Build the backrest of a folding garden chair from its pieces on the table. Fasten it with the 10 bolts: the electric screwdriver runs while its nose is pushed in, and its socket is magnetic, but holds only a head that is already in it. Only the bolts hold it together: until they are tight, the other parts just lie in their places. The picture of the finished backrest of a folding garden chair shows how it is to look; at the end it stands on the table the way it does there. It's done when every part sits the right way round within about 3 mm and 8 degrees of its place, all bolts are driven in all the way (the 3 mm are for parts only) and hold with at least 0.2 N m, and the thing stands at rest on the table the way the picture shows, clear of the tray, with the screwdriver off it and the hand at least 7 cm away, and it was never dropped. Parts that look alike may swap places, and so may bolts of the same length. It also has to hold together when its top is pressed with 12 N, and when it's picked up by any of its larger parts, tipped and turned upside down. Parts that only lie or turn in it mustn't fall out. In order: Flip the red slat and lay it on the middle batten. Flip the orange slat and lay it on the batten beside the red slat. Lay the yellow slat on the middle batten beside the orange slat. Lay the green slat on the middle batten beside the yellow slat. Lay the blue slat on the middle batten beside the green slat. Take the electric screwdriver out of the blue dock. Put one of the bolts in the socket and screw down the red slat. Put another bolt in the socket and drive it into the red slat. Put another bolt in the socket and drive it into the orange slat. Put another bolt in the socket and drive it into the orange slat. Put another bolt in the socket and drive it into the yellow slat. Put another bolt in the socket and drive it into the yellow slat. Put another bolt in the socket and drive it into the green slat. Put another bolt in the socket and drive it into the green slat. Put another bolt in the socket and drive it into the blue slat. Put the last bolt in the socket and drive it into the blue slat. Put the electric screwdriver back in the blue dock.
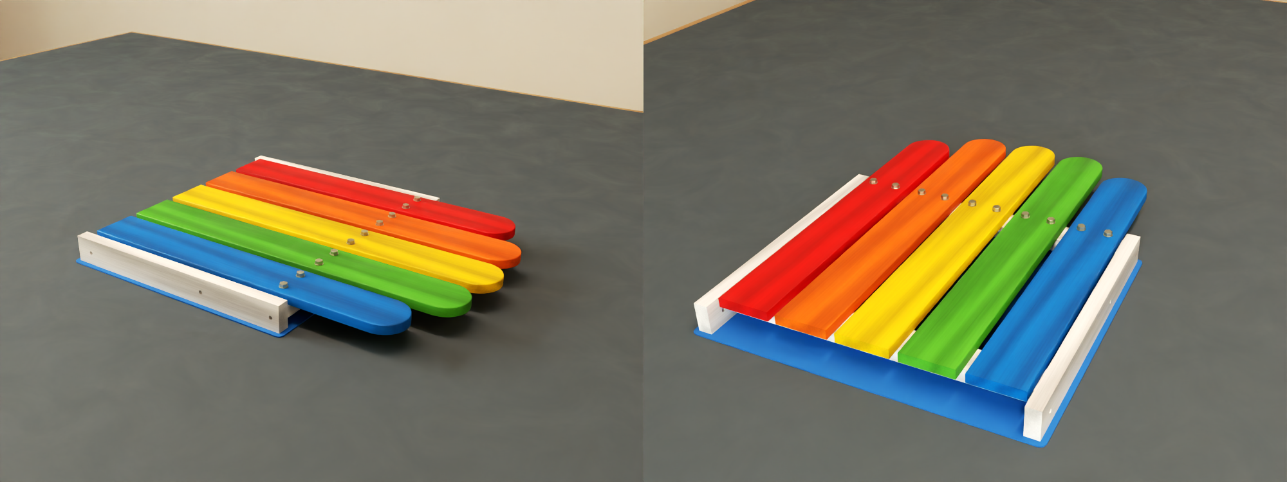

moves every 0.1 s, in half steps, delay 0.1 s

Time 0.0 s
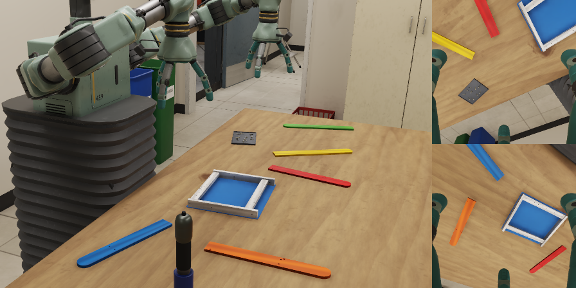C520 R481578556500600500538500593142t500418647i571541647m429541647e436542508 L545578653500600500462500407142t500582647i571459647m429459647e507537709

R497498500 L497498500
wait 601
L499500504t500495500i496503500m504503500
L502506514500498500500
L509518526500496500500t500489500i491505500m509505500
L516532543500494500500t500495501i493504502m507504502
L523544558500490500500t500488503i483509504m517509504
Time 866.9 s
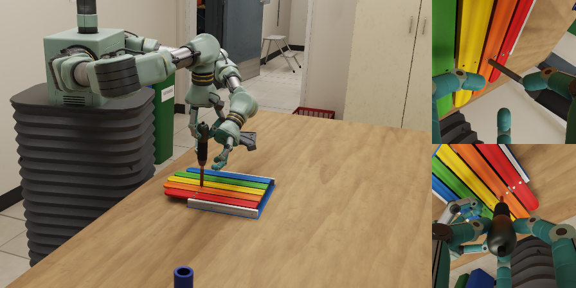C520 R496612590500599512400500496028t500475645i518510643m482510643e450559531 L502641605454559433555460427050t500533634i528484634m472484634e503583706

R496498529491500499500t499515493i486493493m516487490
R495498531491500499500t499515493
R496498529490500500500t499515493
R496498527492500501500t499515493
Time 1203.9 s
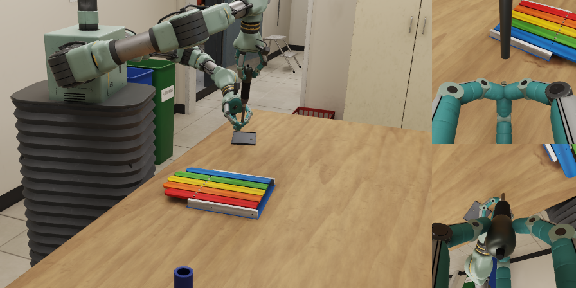C520 R530584658498597523400499495028t500474644i518509643m482510643e485540592 L528635676521553418421460454000t500507633i506496634m493496633e473588779

Rt499516493 L501510478500502493500
Rt499516493 L501512474499502492500
Rt499516493 L502508477
Rt499516493 L500506483499502494500
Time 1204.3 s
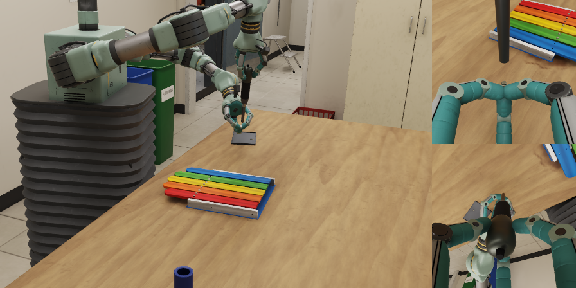C520 R530584658498597523400499495028t500474644i518509643m482510643e485540592 L529637673522552417419463455000t500507633i506496634m493496633e475590776

Rt499516493
Rt499516493
Rt499516493
Rt499516493
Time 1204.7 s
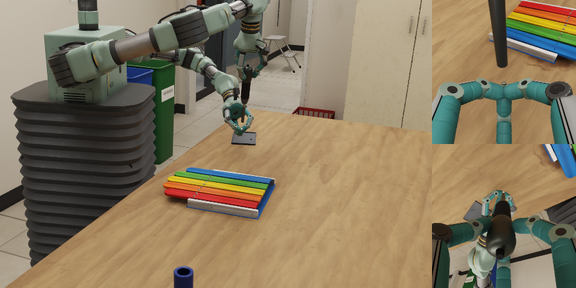C520 R530584658498597523400499495028t500474644i518509643m482510643e485540592 L529638671522551417418464456000t500507633i506496634m493496633e476591776

Rt499516493
Rt499516493
Rt499516493
Rt499516493
Rt499516493
Rt499516493
Rt499516493i486491492m515488491
Rt499516493
Rt499516493
Rt499516493m515488490
Rt499516493
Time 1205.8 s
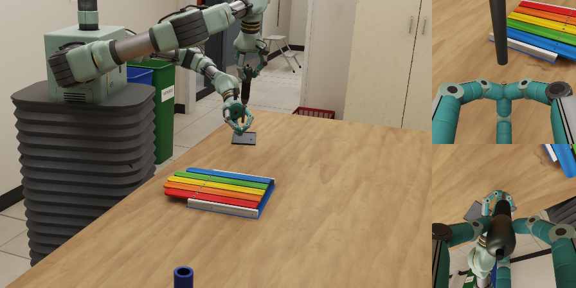C520 R530584658498597523400499495028t500474644i518509643m482510643e485540592 L529638671522551417418464456000t500507633i506496634m493496633e476591776

Rt499516493
Rt499516493
Rt499516493
Rt499516493
Rt499516493
Rt499516493
Rt499516493
Rt499516493
Rt499516493
Rt499516493
Rt499516493i487491493m516488490
Rt499516493
Rt499516493
Rt499516493
Rt499516493
Rt499516493
Rt499516493
Rt499516493
Rt499516493
Rt499516493
Rt499516493
Rt499516493
Rt499516493 L498496496
Rt499516493 L499492494
Rt499516493 L499488492499500502500
Rt499516493 L498482489
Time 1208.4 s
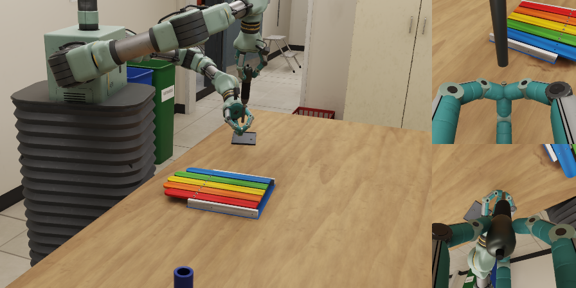C520 R530584658498597523400499495028t500474644i518509643m482510643e485540592 L529637671522551417418464456000t500507633i506496634m493496633e476590775

Rt499516493 L498478486
Rt499516493 L498476486497498500500
Rt499516493 L496476488
Rt499516493 L497480490
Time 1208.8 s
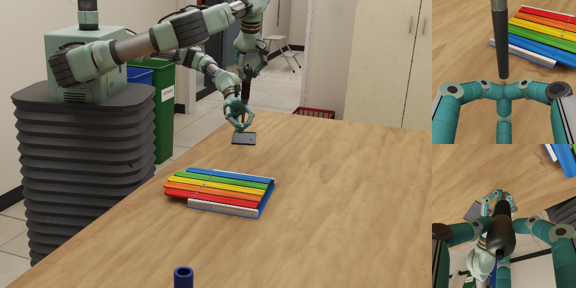C520 R530584658498597523400499495028t500474644i518509643m482510643e485540592 L530634669522550416419462456000t500507633i506496634m493496633e477589775

Rt499516493 L496482492
Rt499516493 L496488495
Rt499516493
Rt499516493 L498494499
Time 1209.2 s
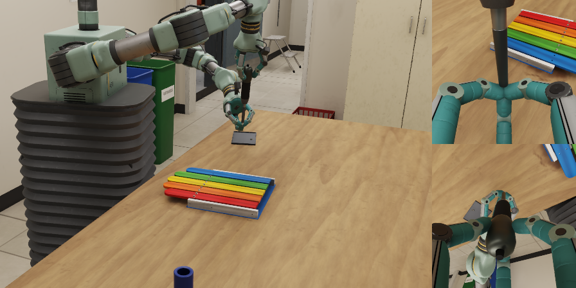C520 R530584658498597523400499495028t500474644i518509643m482510643e485540592 L530632668522550416419462456000t500507633i506496634m493496633e477588775

Rt499516493
Rt499516493
Rt499516493
Rt499516493
Rt499516493
Rt499516493
Rt499516493
Rt499516493
Rt499516493
R497498498t499516493
R496500495t499516493
R497500493t499516493
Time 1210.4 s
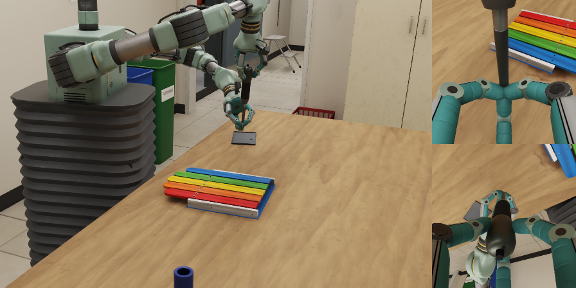C520 R530584658498597523400499495028t500474644i518509643m482510643e485540592 L530632668522550416419462456000t500507633i506496634m493496633e477588775

R497502490t499516493
R500500490t499516493
R498500489500504500500t499516493
R499500492500516503500t499516493
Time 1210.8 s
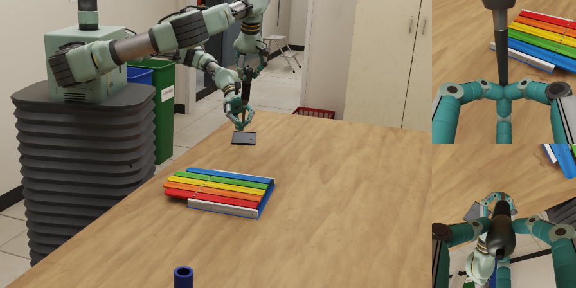C520 R530584657498597523400499495028t500474644i518509643m482510643e485541591 L530632668522550416419462456000t500507633i506496634m493496633e477588775

R496500495498532506500t499516493
R496498502499542509500t499516493
R494496505499546509500t499516493m516489490
R495494507499546509500t499516493
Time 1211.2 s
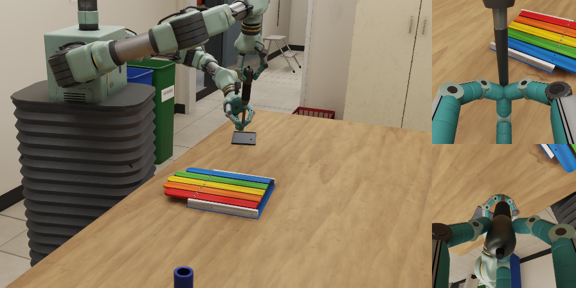C520 R530585656498597523401495514028t500474644i518509643m482510643e485541591 L530632668522550416419462456000t500507633i506496634m493496633e477588775

R494496505499544509500t499516493
R495496504499544509500t499516493
R496496502499544509500t499516493
R497496500499546509500t499516493
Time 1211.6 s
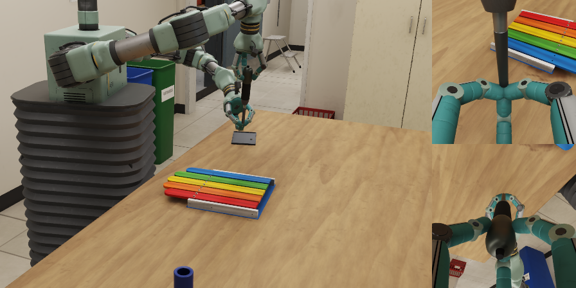C520 R530584658499597522409490541028t500474644i518509643m482510643e485541592 L530632668522550416419462456000t500507633i506496634m493496633e477588775

R497496500499546509500t499516493m515488490
R497496500499546509500t499516493i486492493
R497496500499544509500t499516493
R497496500499544509500t499516493 Lt500496498
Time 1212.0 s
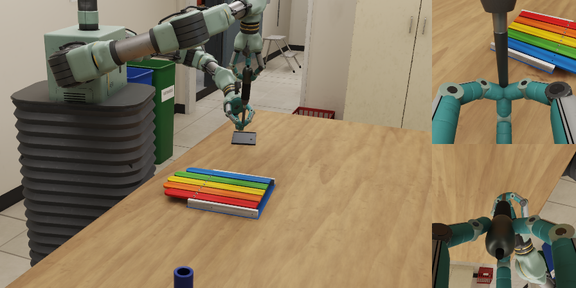C520 R530584658500598521425485565028t500474644i518509643m482510643e485541593 L530632668522550416419462456000t500507633i506496634m493496633e477588775

R497498500499544509500t499516493 Lt500495497i493505494m507504495
R498498499499546509500t499516493 Lt500496498i494505495m506504496
R498498499499542509500t499516493
R497498498499528504500t499516493 Li494505494
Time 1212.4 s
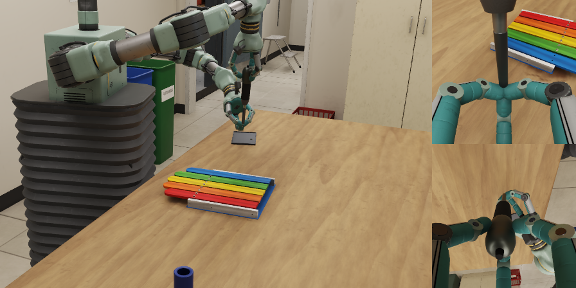C520 R530584658500598521447482583028t500474644i518509643m482510643e485541594 L530632668522550416419462456000t500507633i506496634m493496634e477588775

Rt499516493
Rt499516493
Rt499516493 L495496497t500496497
R497498498500500500500t499516493 Lt500495497i493505494m507504495
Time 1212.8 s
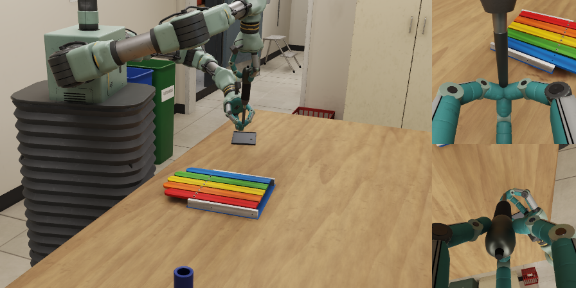C520 R530585658500598520455482587028t500474644i518509643m482510643e485541593 L530632668522550416419462456000t500507633i506496634m493496634e477588775

Rt499516493 Li492506493m508505494
Rt499516493e494480508 Lt500494496i492506492
Rt499516493 Li491507492m509505493
Rt499516493 Lt500493495i490507491m510506492
Rt499516493 L497496498i490508490m511506492
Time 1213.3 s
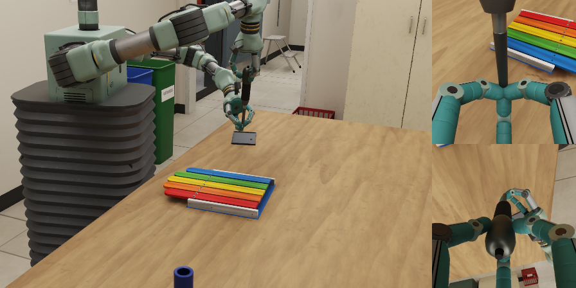C520 R531585658500598520455482587028t500474644i518509643m482510643e484538594 L530632668522550416419462456000t500507633i506496634m493496634e477588775

Rt499516493 Li491507491m510505492
Rt499516493 L500496497497500498500t500495496i492506492m508504494
Rt499516493 L497496498492500497500t500496497i493505494m507504495
Rt499516493 L497496498488502496500t500496498i494505495m506503496
